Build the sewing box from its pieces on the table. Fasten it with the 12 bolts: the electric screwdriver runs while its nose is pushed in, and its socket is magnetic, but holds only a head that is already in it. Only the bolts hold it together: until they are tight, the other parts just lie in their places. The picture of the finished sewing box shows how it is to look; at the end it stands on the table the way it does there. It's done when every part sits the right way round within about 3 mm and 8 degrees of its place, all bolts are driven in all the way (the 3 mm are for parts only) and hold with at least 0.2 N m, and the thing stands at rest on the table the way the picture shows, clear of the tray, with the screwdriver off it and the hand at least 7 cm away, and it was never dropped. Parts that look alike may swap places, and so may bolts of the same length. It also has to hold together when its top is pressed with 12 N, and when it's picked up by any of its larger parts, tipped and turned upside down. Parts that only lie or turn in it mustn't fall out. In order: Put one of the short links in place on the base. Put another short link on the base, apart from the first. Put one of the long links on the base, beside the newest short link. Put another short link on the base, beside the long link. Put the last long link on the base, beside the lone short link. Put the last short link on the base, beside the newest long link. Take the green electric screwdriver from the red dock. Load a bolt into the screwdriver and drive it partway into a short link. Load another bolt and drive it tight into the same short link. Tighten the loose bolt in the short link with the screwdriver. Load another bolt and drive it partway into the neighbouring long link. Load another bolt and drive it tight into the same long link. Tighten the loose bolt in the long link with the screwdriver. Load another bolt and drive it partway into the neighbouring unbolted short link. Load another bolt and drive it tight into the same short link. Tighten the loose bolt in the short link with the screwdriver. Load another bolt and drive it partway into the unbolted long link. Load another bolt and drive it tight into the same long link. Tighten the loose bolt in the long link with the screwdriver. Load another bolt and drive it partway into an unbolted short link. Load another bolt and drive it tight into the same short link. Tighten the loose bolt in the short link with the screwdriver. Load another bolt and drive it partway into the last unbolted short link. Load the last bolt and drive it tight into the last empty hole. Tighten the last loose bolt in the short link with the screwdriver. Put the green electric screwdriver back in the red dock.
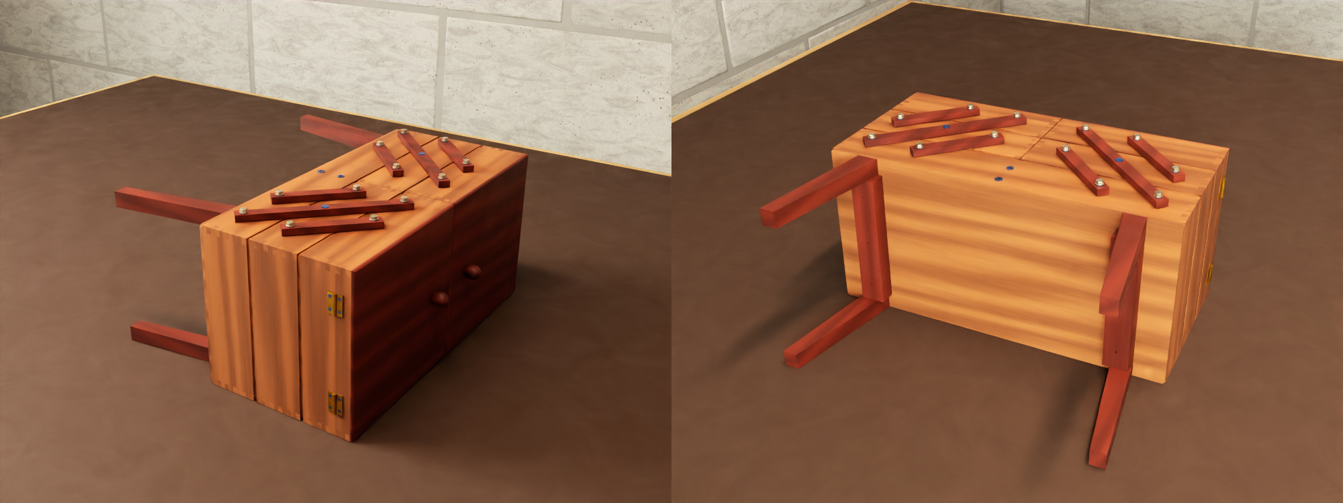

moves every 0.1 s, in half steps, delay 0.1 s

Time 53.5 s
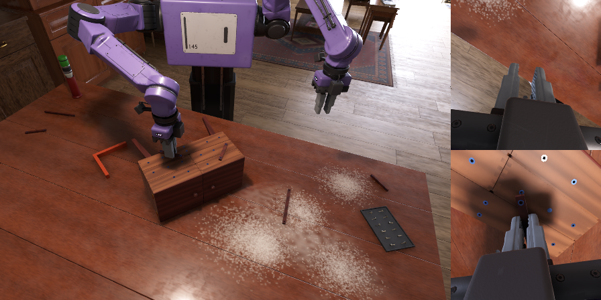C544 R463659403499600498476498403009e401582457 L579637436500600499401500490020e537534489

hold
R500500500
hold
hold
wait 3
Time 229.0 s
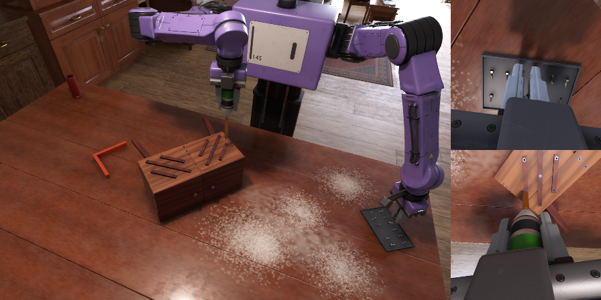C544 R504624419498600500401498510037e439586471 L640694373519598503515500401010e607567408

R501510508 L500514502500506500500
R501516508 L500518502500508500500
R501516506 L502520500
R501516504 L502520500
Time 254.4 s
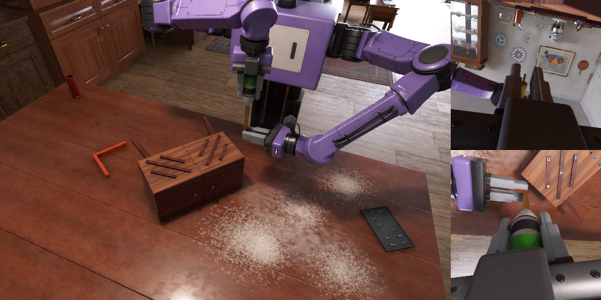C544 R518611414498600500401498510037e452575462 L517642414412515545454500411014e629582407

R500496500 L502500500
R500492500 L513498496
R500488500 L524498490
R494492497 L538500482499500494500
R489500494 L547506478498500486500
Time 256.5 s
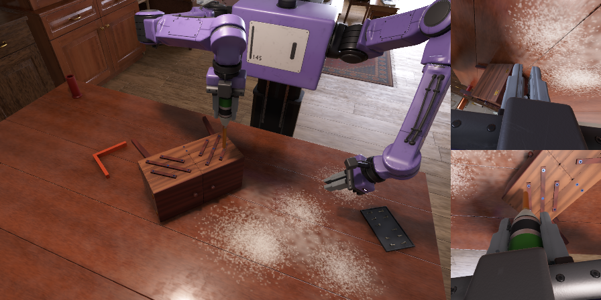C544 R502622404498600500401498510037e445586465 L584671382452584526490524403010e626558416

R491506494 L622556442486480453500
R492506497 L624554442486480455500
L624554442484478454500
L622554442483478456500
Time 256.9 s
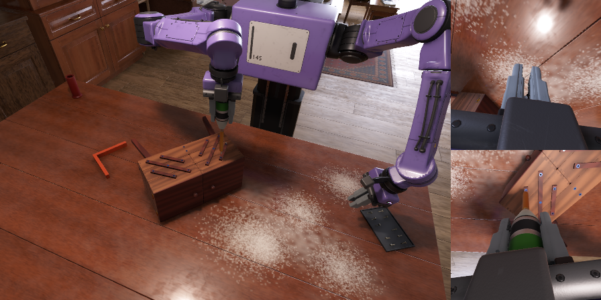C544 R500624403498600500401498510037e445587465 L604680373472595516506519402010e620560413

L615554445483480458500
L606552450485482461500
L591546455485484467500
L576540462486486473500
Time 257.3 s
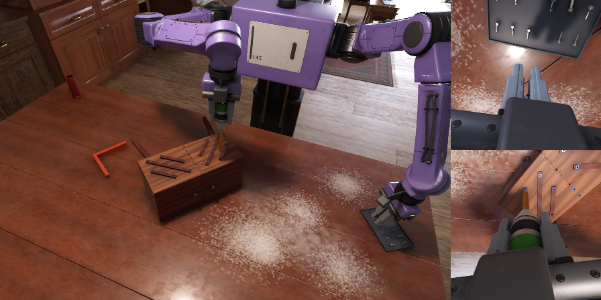C544 R500624403498600500401498510037e445587465 L620688366490599508518510402010e617565410

L555532473489490480500
L538526482492494486500
L522516492
L509508495497498495500
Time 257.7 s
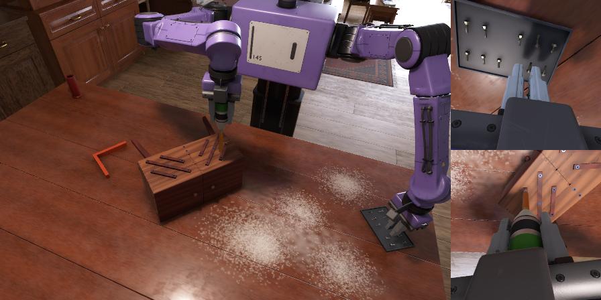C544 R500624403498600500401498510037e445587465 L631694361502600502526501403010e614571407

hold
hold
hold
hold
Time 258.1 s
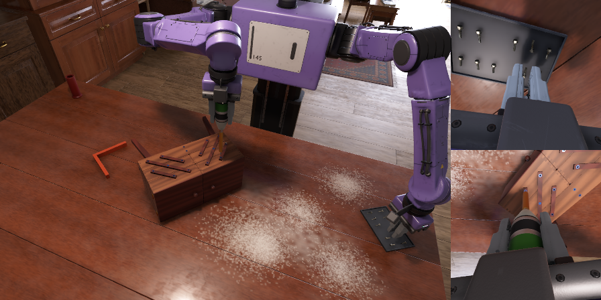C544 R500624403498600500401498510037e445587465 L632695360504600501526500404010e613571407

hold
hold
hold
hold
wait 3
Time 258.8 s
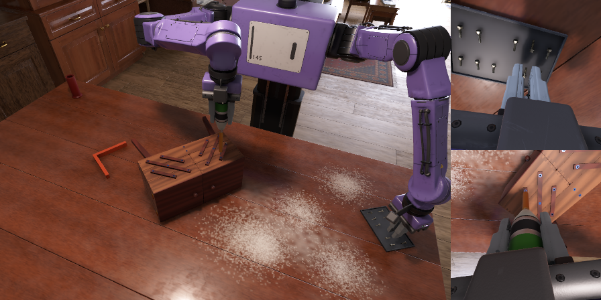C544 R500624403498600500401498510037e445587465 L632695360504600501526500404010e613571407

hold
hold
hold
hold
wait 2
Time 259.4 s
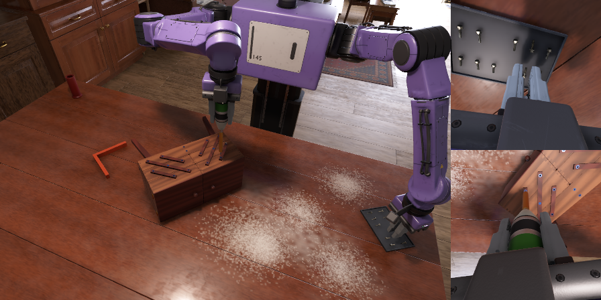C544 R500624403498600500401498510037e445587465 L632695360504600501526500404010e613571407

hold
hold
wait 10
R499500504 L500502500500504500500
R501506506 L502506498500510500500
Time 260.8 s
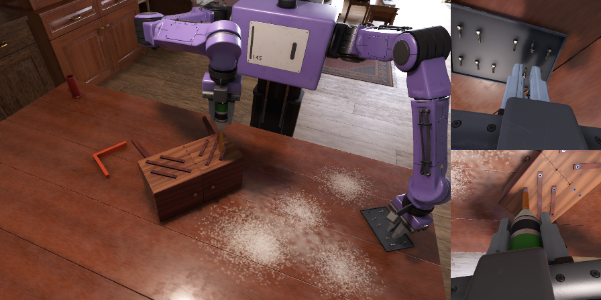C544 R500624403498600500401498510037e445587465 L632695360504600501526500403010e613571407

R503510509 L502512498500514500500
R503514507e496516499 L502516498500516500500
R501514504 L502520498500512500500
R500514502 L500522498
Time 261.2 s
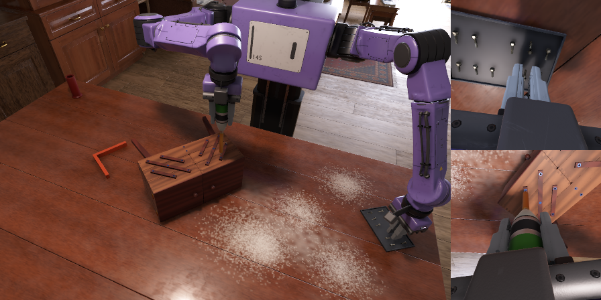C544 R500627404498600500401498510037e444589465 L632697360504600501519500402010e614573406

R500512502 L500522500500504500500
L500518500
R502502502 L500512500
R502500500 L500508500
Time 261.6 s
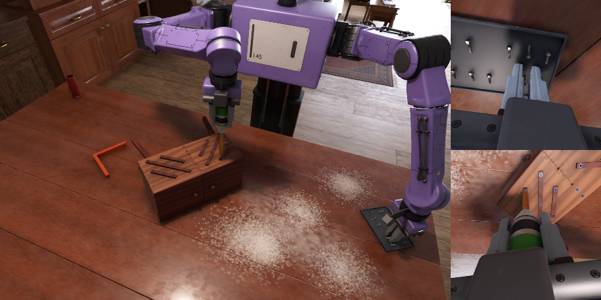C544 R500628404498600500401498510037e444590465 L632700360504600501517500401010e614575405

R502500500 L500506502
R500502500
R500502502
R500504502
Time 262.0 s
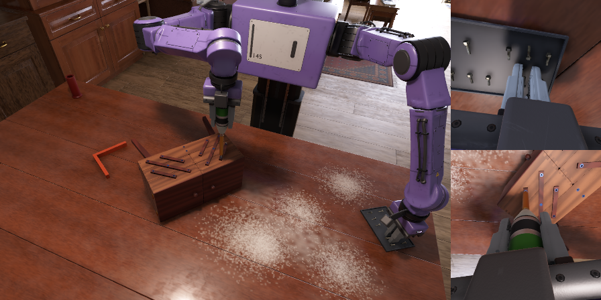C544 R500629404498600500401498510037e444591465 L632701360504600501517500401010e615576405

hold
hold
hold
hold
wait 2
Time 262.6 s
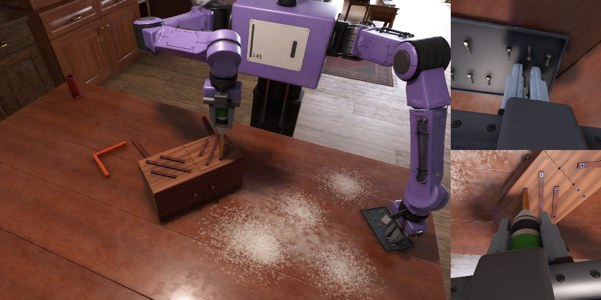C544 R500630405498600500401498510037e444591465 L632701360504600501517500401011e615576405

hold
R500498500 L502502500500500500497
R498502500
R498504500
R498506502
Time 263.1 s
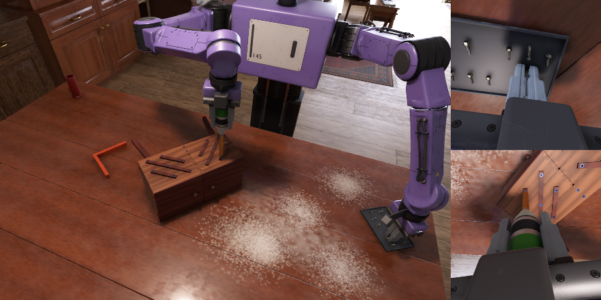C544 R500630405498600500401498510037e444591465 L632701360504600501517500401005e615576405

R498504502
R498504502
hold
R500502498
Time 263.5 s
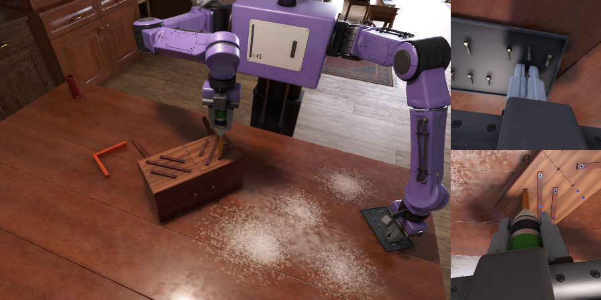C544 R500631405498600500401498510037e443592466 L632701360504600501517500401005e615576405

L500502500
R503500496 L498500500
R505500497
R504500499 L496500499
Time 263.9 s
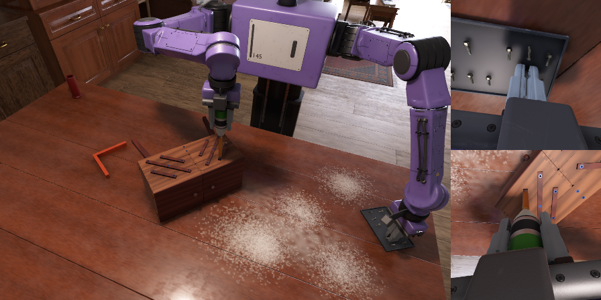C544 R500631404498600500401498510037e444592465 L632701360504600501517500401005e615576405

R504500501
R502500502
R501500504 L498502500500500500495
R499500504
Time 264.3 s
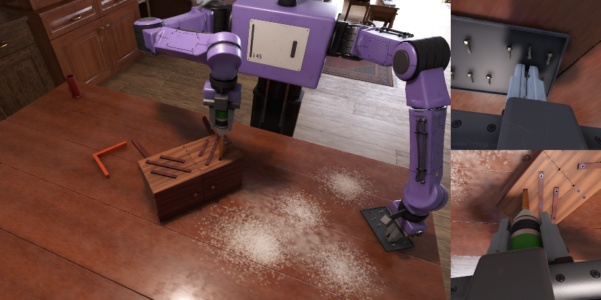C544 R500631404498600500401498510037e444592465 L632701360504600501517500401002e614576405

R497500504
hold
R498498500
R500500498
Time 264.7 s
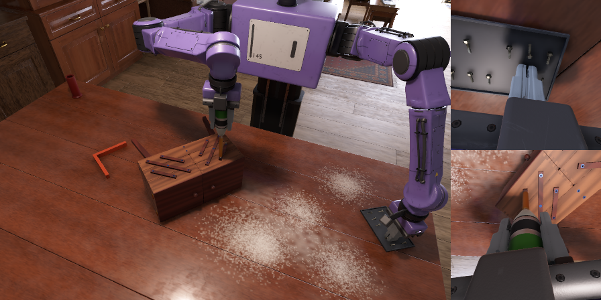C544 R500631405498600500401498510037e443592466 L632701360504600501517500401002e614576405

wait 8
R500502500
R500504500
R500508500 L500500500
R500510500 L500496500
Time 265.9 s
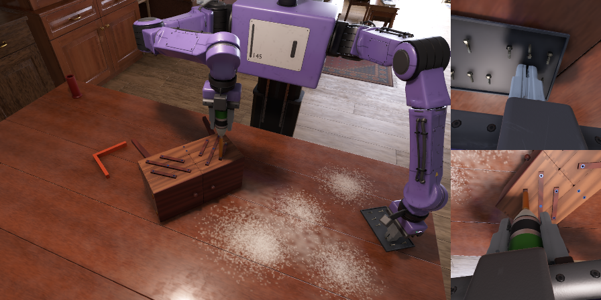C544 R500631405498600500401498510037e443592465 L632701360504600500517500401002e614576405

L500492500
R498508500 L500488498
L500484498
R498508500 L500482498
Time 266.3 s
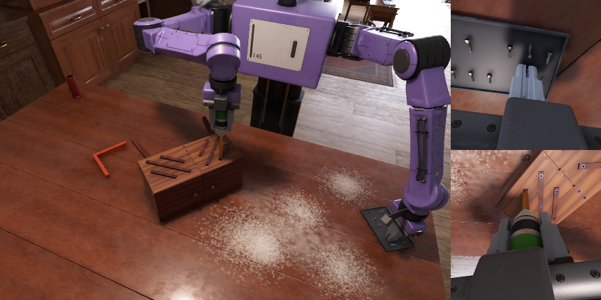C544 R500632405498600500401498510037e443592465 L632700360504600501517500401002e614575405

L500478498
L500478500
L500480500
L498482500
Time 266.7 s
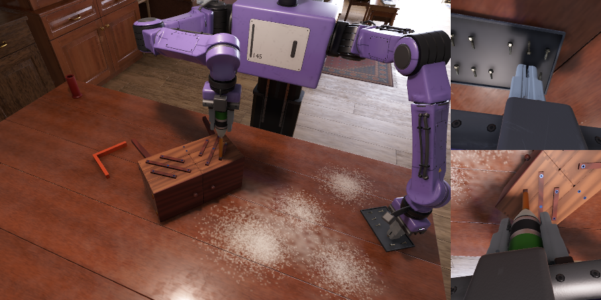C544 R500632405498600500401498510037e443592465 L632697360504600500517500401002e614572406

L498484500
L498486500
L500488500
L500490500
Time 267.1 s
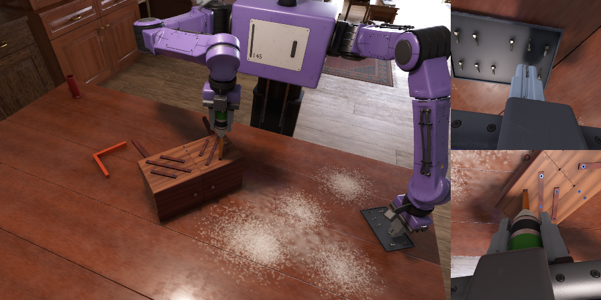C544 R500632405498600500401498510037e443592465 L632694360504600500517500401002e614570407

hold
hold
hold
hold
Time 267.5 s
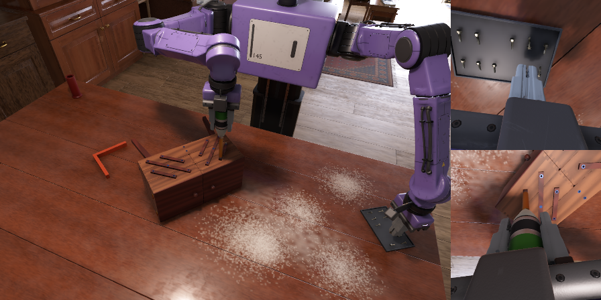C544 R500632405498600500401498510037e443592465 L632693360504600501517500401002e614570407

hold
hold
hold
hold
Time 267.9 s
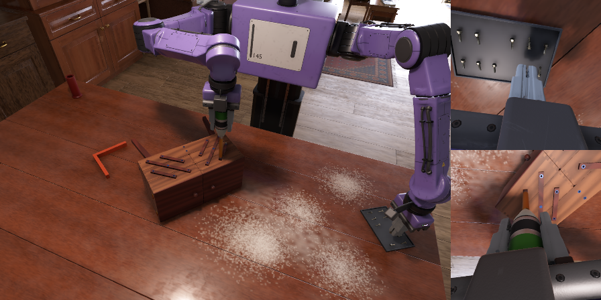C544 R500632405498600500401498510037e443592465 L632693360504600501517500401002e614570407

hold
hold
hold
hold
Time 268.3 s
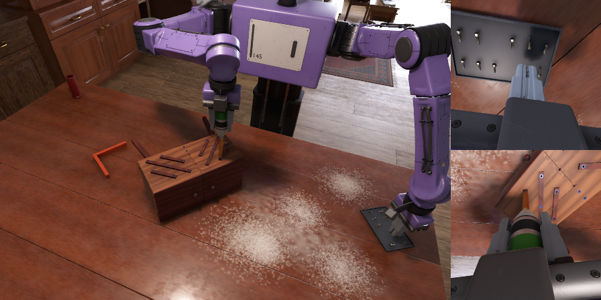C544 R500632405498600500401498510037e443592465 L632693360504600501517500401002e614570407

R500506500 L489490506501502504500
R500508500 L474478512505504509500
L449466524509508518500
R500508500 L427458532512512524500
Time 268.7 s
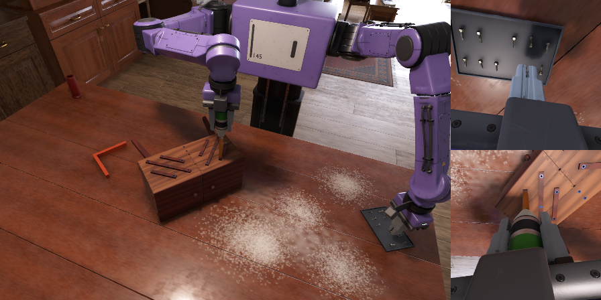C544 R500632405498600500401498510037e443592465 L630692361502600501516501401002e614568408

L409452543515516533500
R500510500 L396448547518518538500
L391446552519520542500
L387446555519520544500
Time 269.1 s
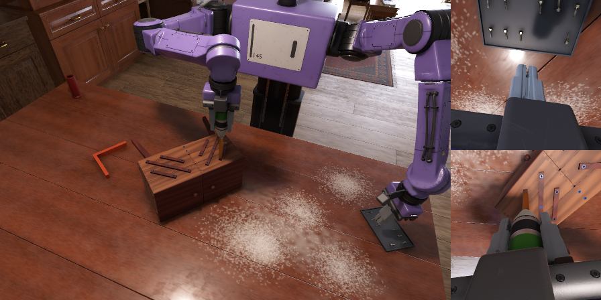C544 R500632405498600500401498510037e443592465 L615684367485598509507510401002e618560412

L385446555517518544500
L383444555514518545500
L381444554514518545500
L382444557514518547500
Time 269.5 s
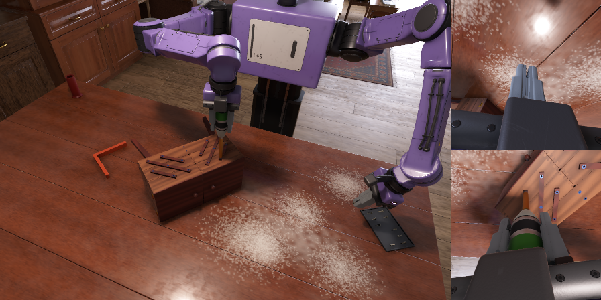C544 R500633405498600500401498510037e443592465 L597675376464591520493518402002e624557416

L385446555512518547500
L385448555512516547500
L387448555510516546500
L387446553510514548500
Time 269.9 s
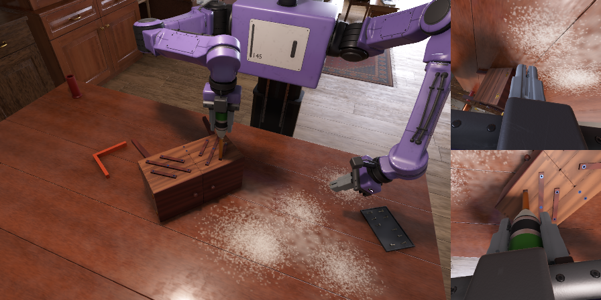C544 R500633405498600500401498510037e443592465 L579666385445578529479521405002e630558417

L387446553510514548500
L387446553510512548500
L387448555508512548500
L387448553506510550500
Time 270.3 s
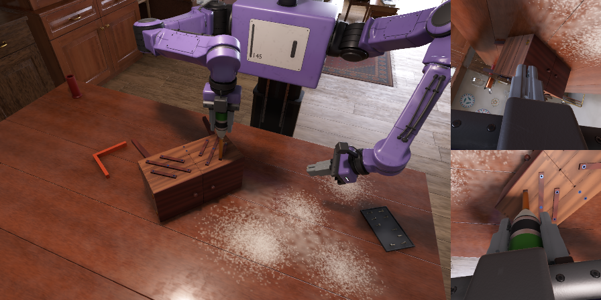C544 R500633405498600500401498510037e443592465 L561658393430561537466518408002e634562416

L387448553506508550500
L389450552506506550500
L396452549506506548500
L405458546504504545500
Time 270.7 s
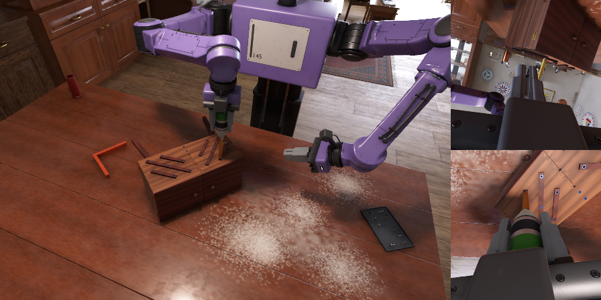C544 R500633405498600500401498510037e443592465 L543649402419540543458510410002e636570413

L418464538503504539500
L429472532504502535500
L447482525503500527500
L460492517503500519500
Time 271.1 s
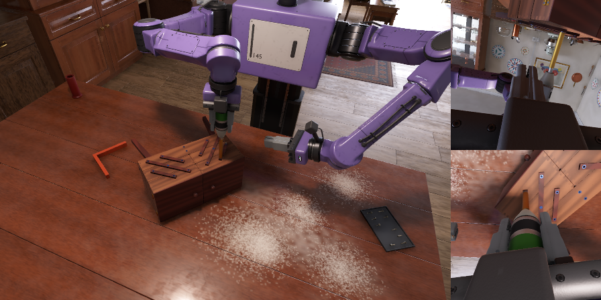C544 R500633405498600500400498510036e443592465 L530643408413521545454502411002e634577410

L476498510
R500506500500500500500 L489500504501500506500
L496500501
hold
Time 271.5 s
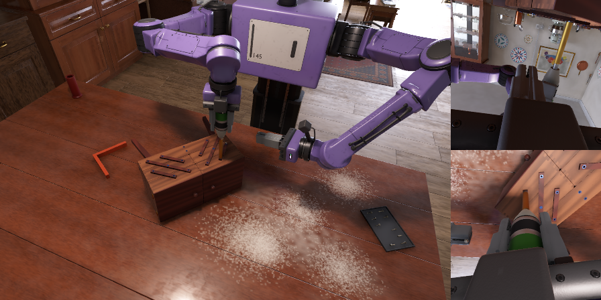C544 R500633405498600500401498510037e443592465 L526643409412515545454500411002e633580409

hold
hold
hold
hold
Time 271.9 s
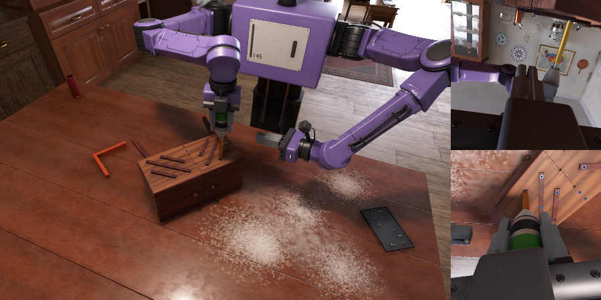C544 R500633405498600500400498510037e443592465 L526643410412514545454500411002e633580409

hold
R500498500
R500486500e502498498
R500472500
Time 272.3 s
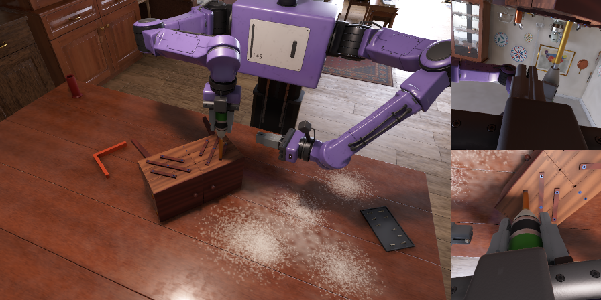C544 R500632405498600500400498510037e444592465 L526643409412514545454500411002e633580409

R500460502
R505448517
R512450539
R516464562e480474523
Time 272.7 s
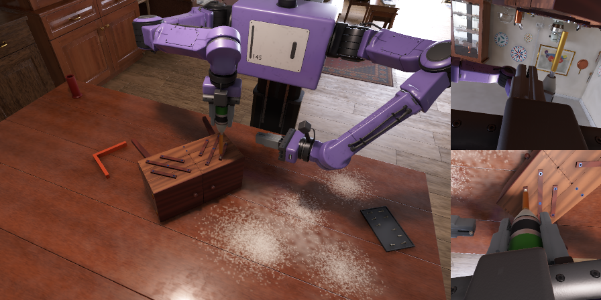C544 R501626406498600500400498510037e443588466 L526643409412514545454500411002e634581409

R519482576
R517502574
R516518562
R509524540
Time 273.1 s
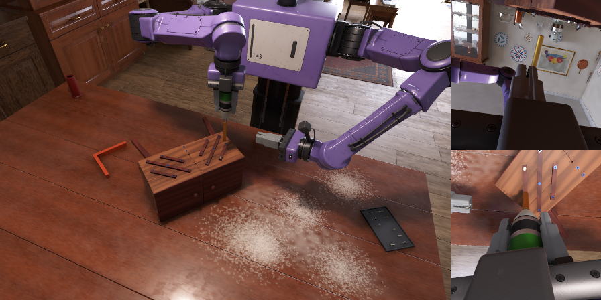C544 R503625418498600499400498510037e439586470 L526643409412514545454500411002e633580409

R506526523e491518507
R502518511
hold
hold
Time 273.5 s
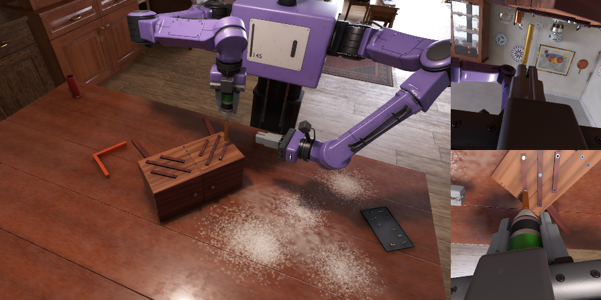C544 R504628420498600500400498510037e438588471 L526643409412514545454500411002e633580408

hold
hold
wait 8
R500502500
R502506500
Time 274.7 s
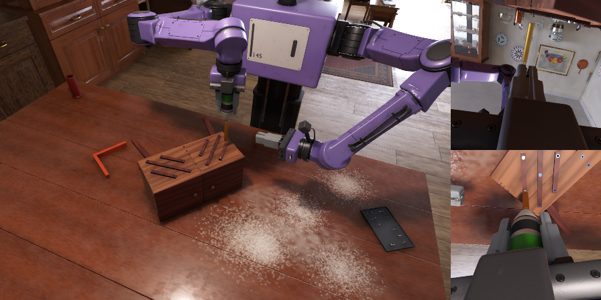C544 R504629420498600500400498510037e438589471 L526643409412514545454500411002e633580408

R502508500
R502506500
R500508500
R500510500
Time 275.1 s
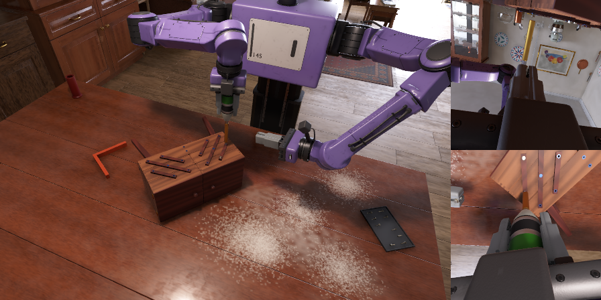C544 R504630420498600500400498510037e438589471 L526643409412514545454500411002e633580408

R500510500
R500510502
R500508500
R500510500
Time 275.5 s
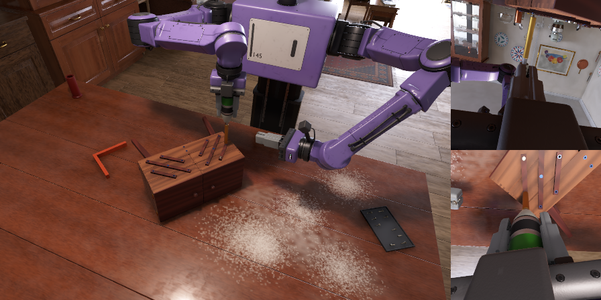C544 R504631420498600500400498510037e438590471 L526643410412514545454500411002e633580408

hold
hold
R502506500
R502506502
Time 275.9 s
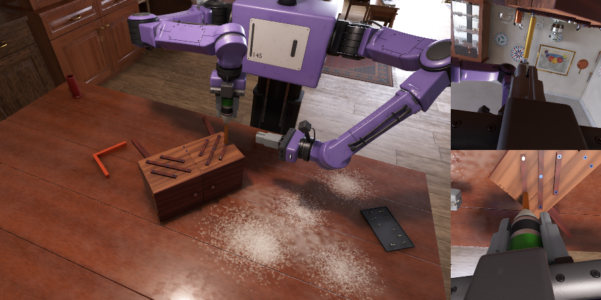C544 R504632420498600500401498510037e438590471 L526643410412514545454500411002e633580408

hold
R498504500
R496506499
R498510500
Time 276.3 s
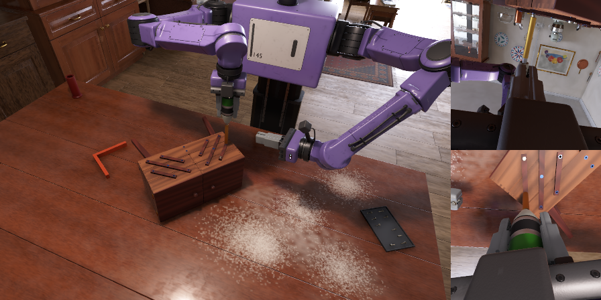C544 R504632420498600500400498510037e438590471 L526643410412514545454500411002e633580408

hold
hold
R500510498
hold
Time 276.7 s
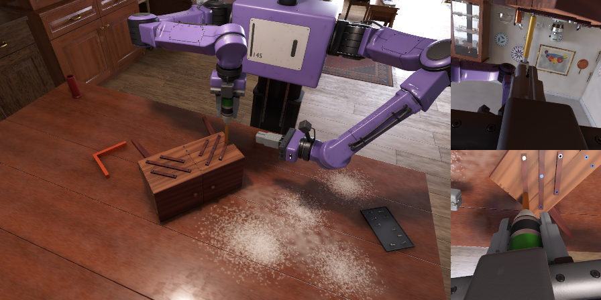C544 R504632421498600500400498510037e438590471 L526643410412514545454500411002e633580408

hold
R500508500
hold
hold
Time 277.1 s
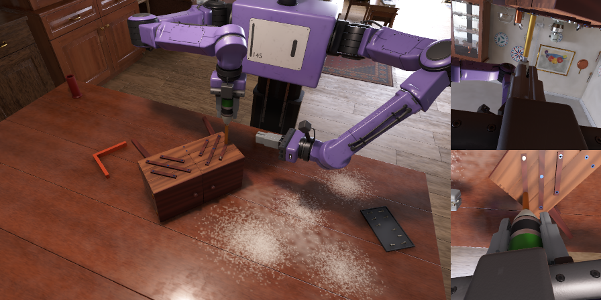C544 R504633421498600500400498510037e438591471 L526643410412514545454500411002e633580408

hold
hold
hold
hold
